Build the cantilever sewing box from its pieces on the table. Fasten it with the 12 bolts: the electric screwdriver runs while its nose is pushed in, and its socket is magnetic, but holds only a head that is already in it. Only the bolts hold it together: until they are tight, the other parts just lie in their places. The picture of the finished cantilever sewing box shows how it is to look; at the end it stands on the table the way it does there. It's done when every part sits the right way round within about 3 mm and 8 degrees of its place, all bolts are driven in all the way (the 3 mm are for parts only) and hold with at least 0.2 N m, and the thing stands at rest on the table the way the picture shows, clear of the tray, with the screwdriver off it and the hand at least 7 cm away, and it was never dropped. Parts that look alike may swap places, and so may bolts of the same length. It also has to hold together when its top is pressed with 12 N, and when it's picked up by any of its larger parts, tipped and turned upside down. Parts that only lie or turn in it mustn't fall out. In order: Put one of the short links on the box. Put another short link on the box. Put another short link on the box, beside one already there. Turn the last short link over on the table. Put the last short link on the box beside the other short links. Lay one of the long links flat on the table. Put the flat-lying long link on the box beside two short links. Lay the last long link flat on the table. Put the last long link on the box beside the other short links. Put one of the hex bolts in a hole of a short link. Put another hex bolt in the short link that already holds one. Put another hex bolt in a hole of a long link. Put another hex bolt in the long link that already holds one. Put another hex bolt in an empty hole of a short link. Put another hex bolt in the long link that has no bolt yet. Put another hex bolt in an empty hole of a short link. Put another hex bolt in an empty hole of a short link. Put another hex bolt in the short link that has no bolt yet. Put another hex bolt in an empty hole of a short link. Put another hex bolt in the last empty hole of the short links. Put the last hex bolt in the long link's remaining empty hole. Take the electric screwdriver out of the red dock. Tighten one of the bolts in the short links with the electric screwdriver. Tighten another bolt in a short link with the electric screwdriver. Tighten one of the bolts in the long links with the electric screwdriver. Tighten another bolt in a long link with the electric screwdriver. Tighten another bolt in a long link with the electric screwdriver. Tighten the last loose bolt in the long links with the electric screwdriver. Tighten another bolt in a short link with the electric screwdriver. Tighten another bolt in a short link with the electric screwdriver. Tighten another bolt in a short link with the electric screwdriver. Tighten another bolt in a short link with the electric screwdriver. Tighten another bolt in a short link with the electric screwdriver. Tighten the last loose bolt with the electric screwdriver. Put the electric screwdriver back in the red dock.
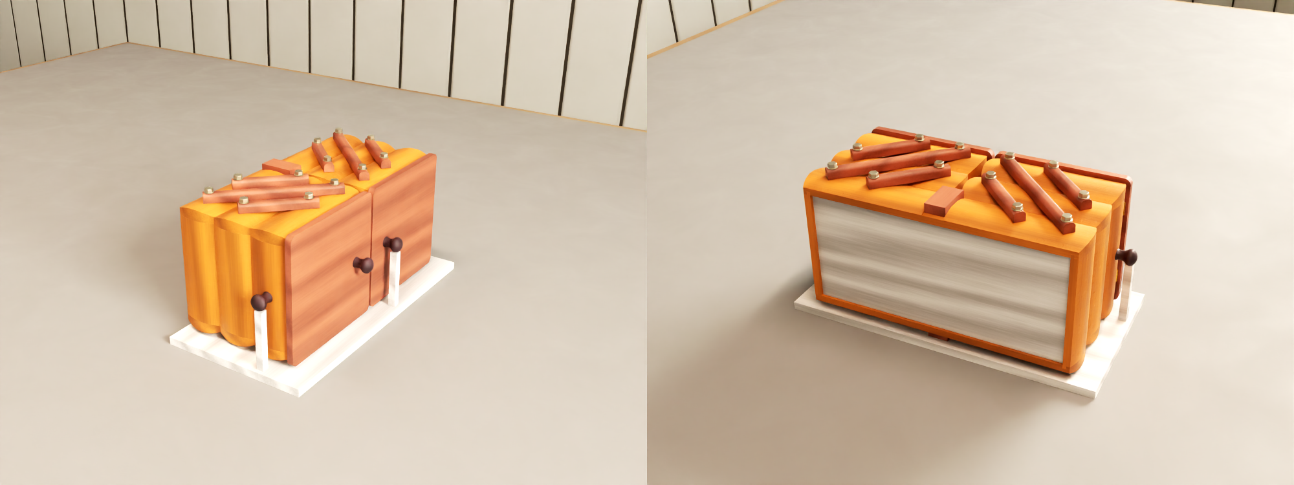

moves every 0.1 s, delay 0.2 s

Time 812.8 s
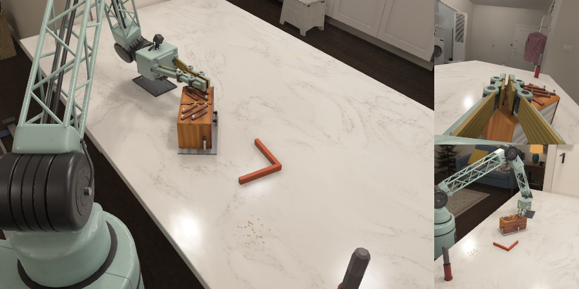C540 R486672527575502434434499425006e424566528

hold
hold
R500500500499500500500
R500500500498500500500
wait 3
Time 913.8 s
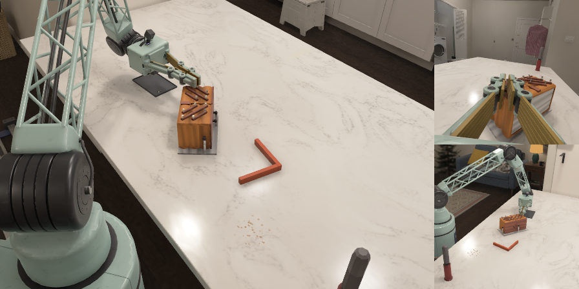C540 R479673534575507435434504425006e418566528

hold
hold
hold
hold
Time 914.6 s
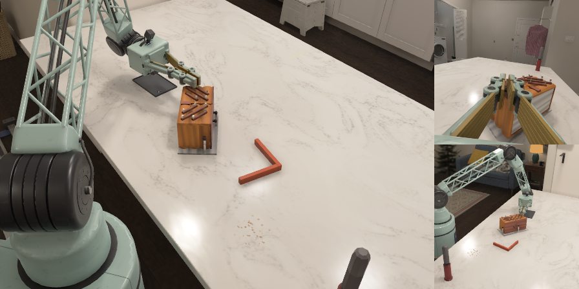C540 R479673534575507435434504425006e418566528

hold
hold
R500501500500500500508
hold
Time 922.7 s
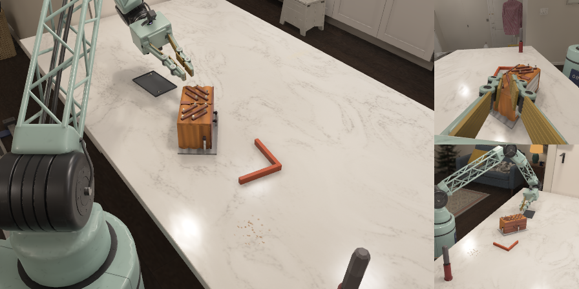C540 R471669541552531421415523453017e426559524

R484509513521520502504
R484511513521520502500
R483511513521520502500
R484512514521520502500
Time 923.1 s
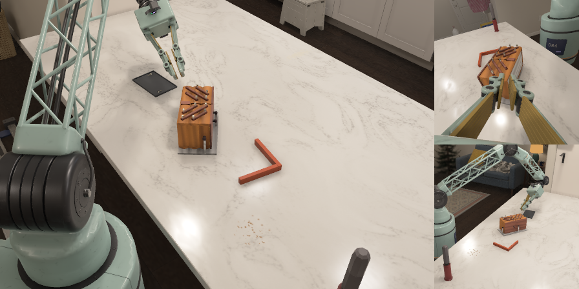C540 R465671546533551421407531481011e431555522

R484513514521520503500
R483514514522521503500
R483514514522521502500
R483515514522520502500
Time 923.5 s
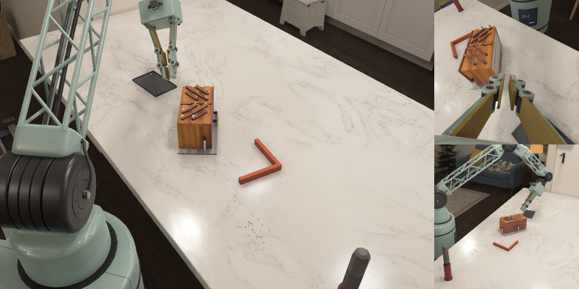C540 R458676551512572432406530516011e438546516

R484517515522520503500
R484518514522519503500
R484518514522519502500
R486518512519517502500
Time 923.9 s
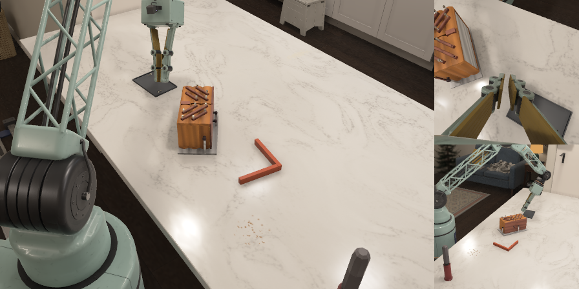C540 R450684558493590458416518552011e443533505

R489517510517514502500
R492515508513510501500
R494511504510508501500
R497508503
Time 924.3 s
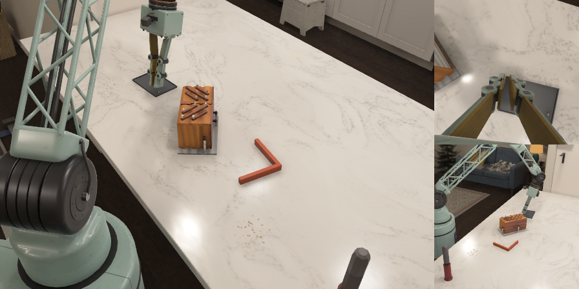C540 R446691562485597480429504570011e444526499

R499504501503502501500
hold
hold
hold
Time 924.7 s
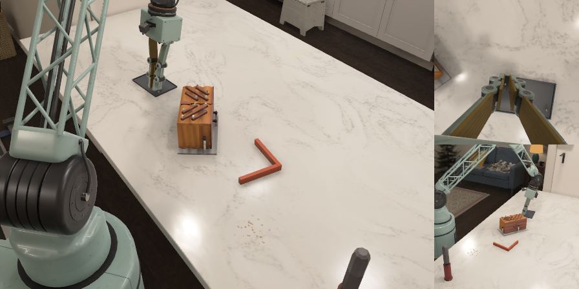C540 R445694563484598485432499573011e445525498

hold
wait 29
R500502500
R500503500500501500500
R500505500500502500500
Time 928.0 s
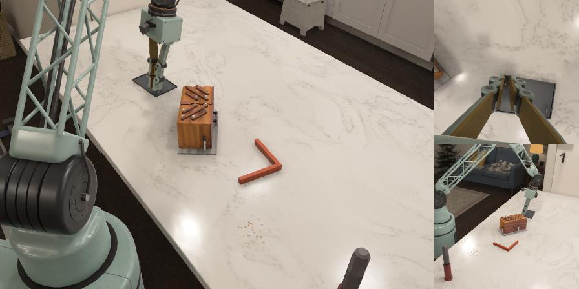C540 R445694563484598486432499573011e445524498

R500506500500503500500
R500507500
R500505500500501500500
R499503500
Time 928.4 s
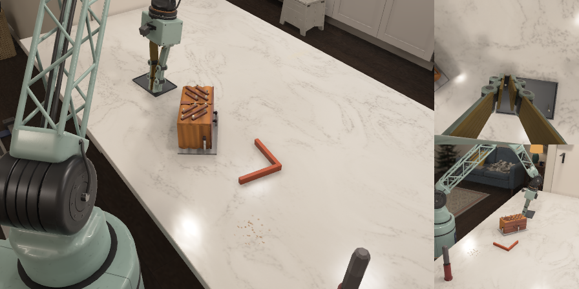C540 R445696563483598486434499575011e446526499

R499501501
R498501502
R497500503
R497500503
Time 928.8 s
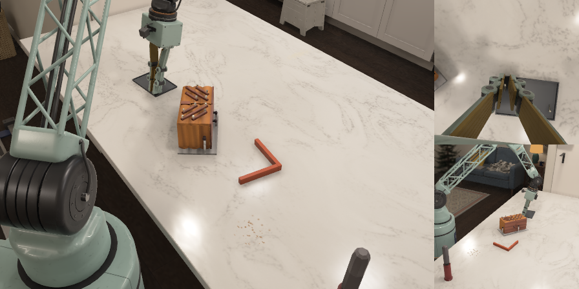C540 R444697563483598486434499575011e445526499

R497500503
R498500503
R498500502
R499500502500501500500
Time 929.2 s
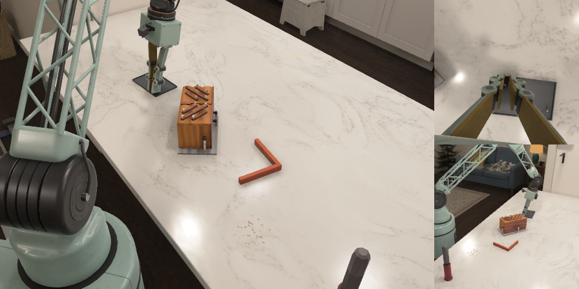C540 R443697564483598486434499575011e445527500

R499500501501503500500
R500500500501507500500
R500499500500511500500
R500500501500514500500
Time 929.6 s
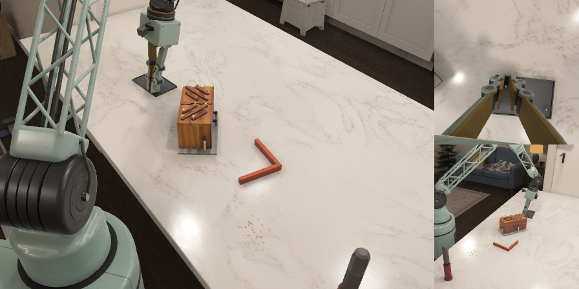C540 R443697565483598487437499577011e444527500

R500499500500516500500
R500499499500513500500
R500499500500509500500
hold
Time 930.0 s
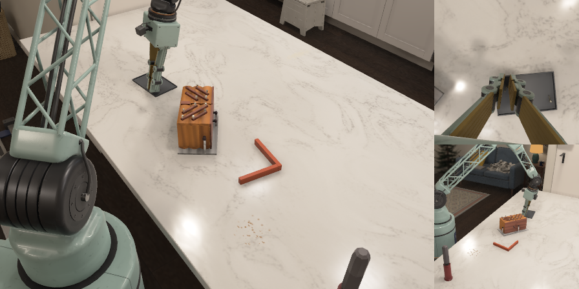C540 R443697565481598491456500590011e446525498

hold
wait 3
R500500500500501500500
hold
hold
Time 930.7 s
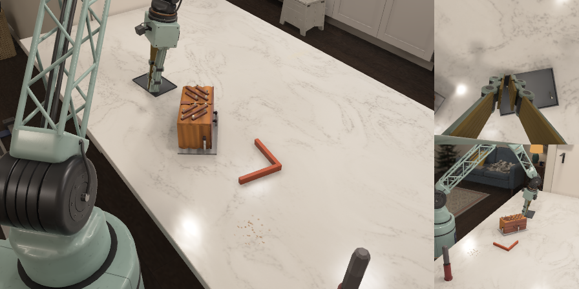C540 R443697565480598492459499591011e446525498

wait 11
R500500501500501500500
R500501501500504500500
R500501502500507500500
R500501502500508500500
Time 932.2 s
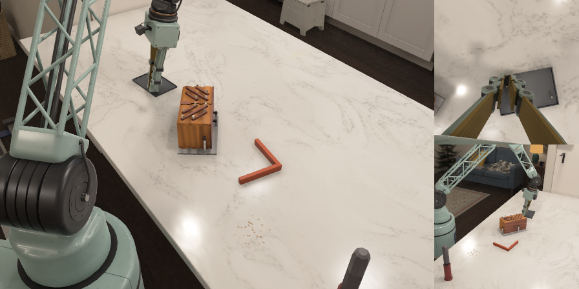C540 R443697565480598492462500593011e446525498

R500502502500508500500
R500503501500506500500
R499503501501504500500
R499502501
